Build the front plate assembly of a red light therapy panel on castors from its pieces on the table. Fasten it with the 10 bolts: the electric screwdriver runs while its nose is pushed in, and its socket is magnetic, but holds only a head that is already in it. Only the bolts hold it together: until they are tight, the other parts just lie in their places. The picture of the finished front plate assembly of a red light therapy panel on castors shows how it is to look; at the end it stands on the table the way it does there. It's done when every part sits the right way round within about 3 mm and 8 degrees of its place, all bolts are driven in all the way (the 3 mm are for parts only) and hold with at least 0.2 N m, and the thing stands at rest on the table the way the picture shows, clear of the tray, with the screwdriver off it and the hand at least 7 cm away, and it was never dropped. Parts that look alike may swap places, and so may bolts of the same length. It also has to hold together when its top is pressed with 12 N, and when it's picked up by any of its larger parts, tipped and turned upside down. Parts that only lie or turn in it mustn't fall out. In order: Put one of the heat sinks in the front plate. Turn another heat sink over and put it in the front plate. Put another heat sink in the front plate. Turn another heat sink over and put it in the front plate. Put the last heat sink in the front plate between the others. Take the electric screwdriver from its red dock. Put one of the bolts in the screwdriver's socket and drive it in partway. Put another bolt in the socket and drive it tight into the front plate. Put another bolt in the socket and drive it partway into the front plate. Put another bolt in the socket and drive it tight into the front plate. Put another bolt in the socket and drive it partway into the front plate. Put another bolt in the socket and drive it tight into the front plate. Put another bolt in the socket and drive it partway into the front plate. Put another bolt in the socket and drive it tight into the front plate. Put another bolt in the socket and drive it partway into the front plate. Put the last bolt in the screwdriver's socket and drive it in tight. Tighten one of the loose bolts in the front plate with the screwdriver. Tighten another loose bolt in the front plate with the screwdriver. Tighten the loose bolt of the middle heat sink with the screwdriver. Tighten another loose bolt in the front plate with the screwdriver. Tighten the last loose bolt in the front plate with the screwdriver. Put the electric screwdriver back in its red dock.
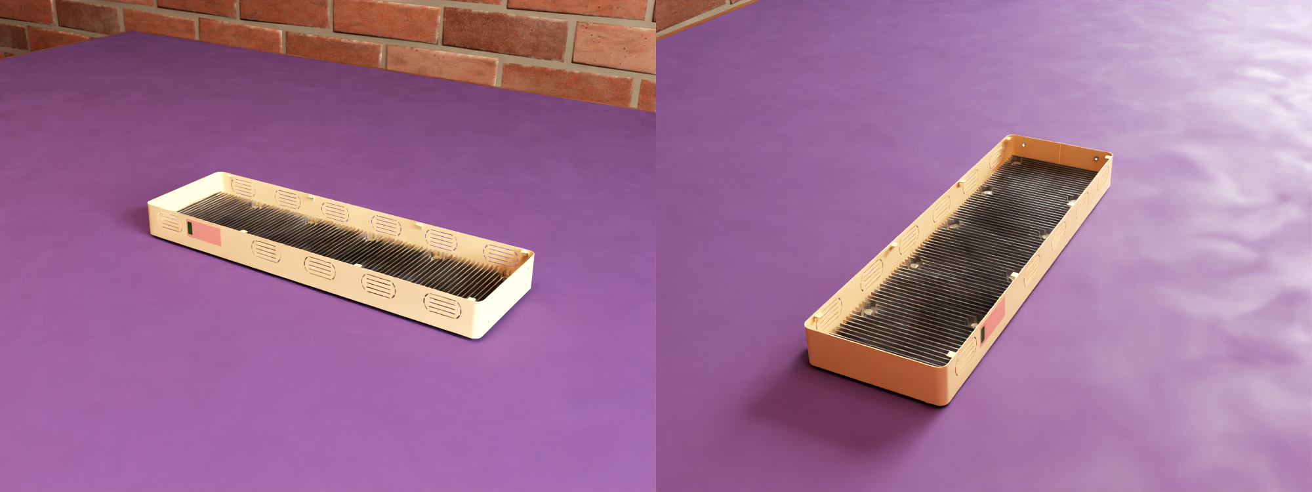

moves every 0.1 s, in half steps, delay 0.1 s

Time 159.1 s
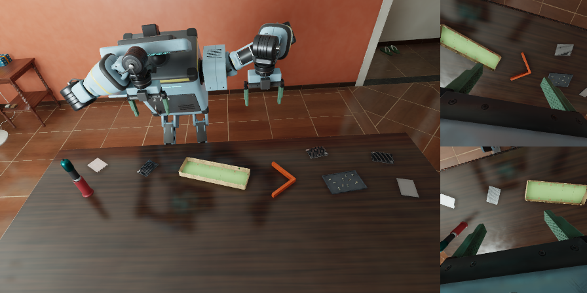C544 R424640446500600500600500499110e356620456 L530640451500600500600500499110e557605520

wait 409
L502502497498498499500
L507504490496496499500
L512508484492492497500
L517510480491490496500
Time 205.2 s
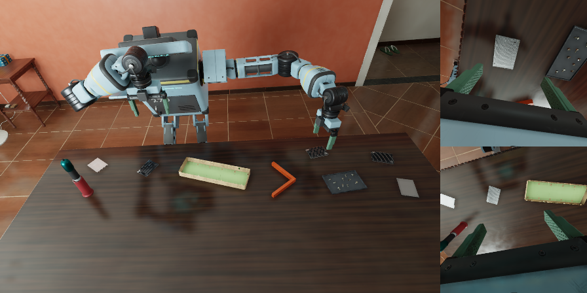C544 R424640446500600500600500499110e357621456 L599697456496600493519494402110e569641530

L517500522511498495500
L511502515507498497500
L507500507
L502500504501500498500
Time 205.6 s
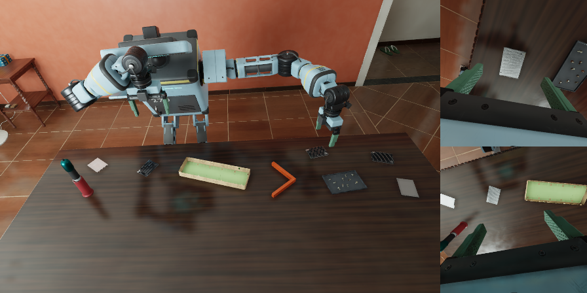C544 R424640446500600500600500499110e357621456 L603697461500600500520500402110e569640530

L500500500
hold
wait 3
R501500498
R503502495497500498500
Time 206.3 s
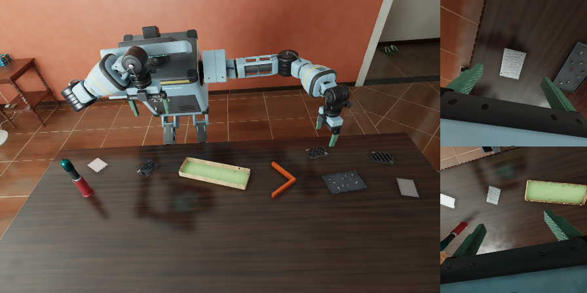C544 R424640446500600500600500499110e357621456 L603697461500600500520500402110e569640530

R509504491493500495500
R511504488492500494500e494496501
R514504483490498493500
R519506477488498489500
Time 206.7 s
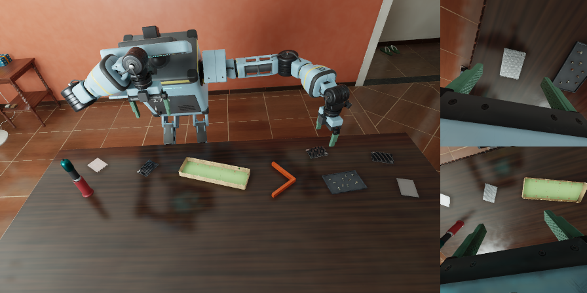C544 R426641444502600496600498499110e356621456 L603697461500600500520500402110e569640530

R522508472484498488500
R525504468480496486500e492498501
R530502465477496484500
R532498461473494483500
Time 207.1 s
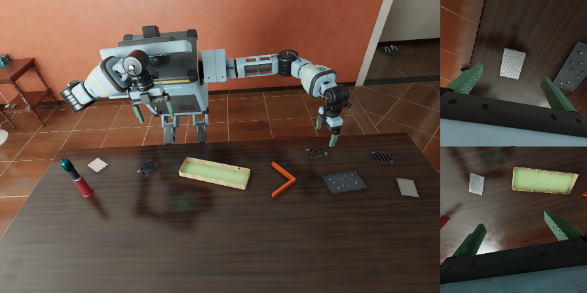C544 R431643439511598485599489502110e355621456 L603697461500600500520500402110e569640530

R534496458471492482500e490502500
R535492454468490482500
R536486452464488482500
R541480453461484479500e488506499
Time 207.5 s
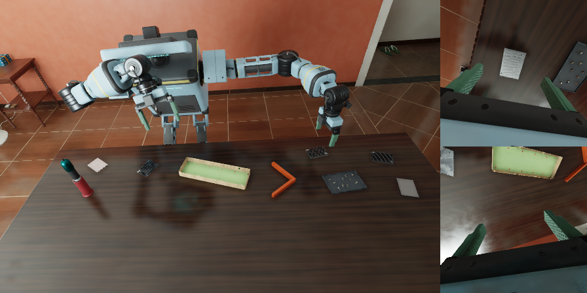C544 R438642429525590465597478512110e354622456 L603697461500600500520500402110e569640530

R543472457458480480500
R544464462454478482500e487504501
R544458465451476483500
R545452475448472483500e486504500
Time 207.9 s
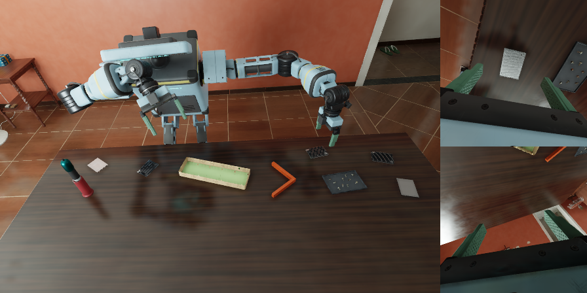C544 R448636419544571444590472534110e351623456 L603697461500600500520500402110e569641530

R546448486444470485500
R546442498440466487500e486506500
R544442511438464491500
R541440524436460494500e483506500
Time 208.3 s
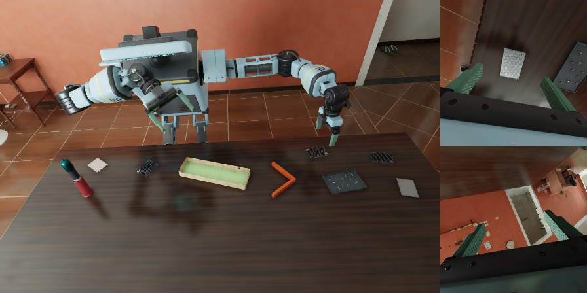C544 R458625416564539434576483563110e349624456 L603697461500600500520500402110e569640530

R539442538433460497500
R534442549428460498500e484506501
R527448558424460503500
R521452564421462505500
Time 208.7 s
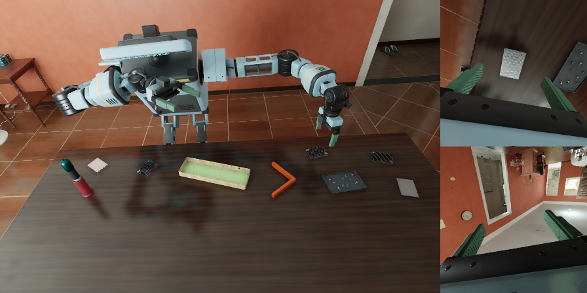C544 R467611423584505445553521582110e345626456 L603697461500600500520500402110e569640530

R514456566415464506500
R507468563411466508500
R499474560407470507500
R492482556405474506500
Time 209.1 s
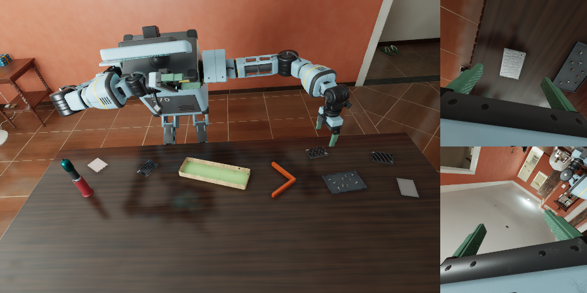C544 R470602438596484475529573563110e342626456 L603697461500600500520500402110e569640530

R486492551401476506500
R482502543402478504500e487508501
R477512535403480502500
R472518529404482501500
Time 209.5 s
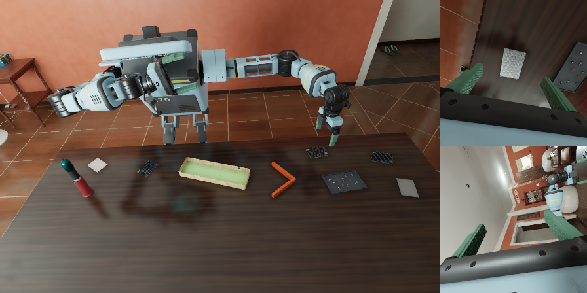C544 R467600449598483507518598499110e339627457 L603697461500600500520500402110e569640530

R469530522407482503500e488504504
R467538519410480503500e489498505
R465544515410476503500
R460548508413476502500e490498503
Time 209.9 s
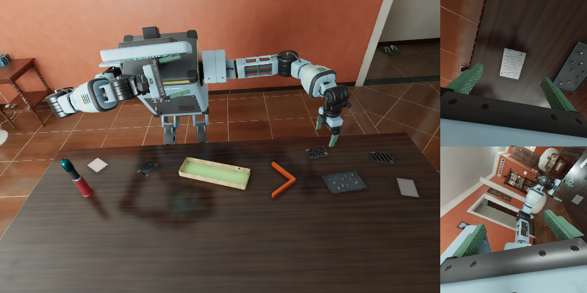C544 R461606454596498529521574437110e336629457 L603697461500600500520500402110e569641530

R454554502416474504500
R451558500421470508500
R448560497424468510500e489492505
R442560496428466512500
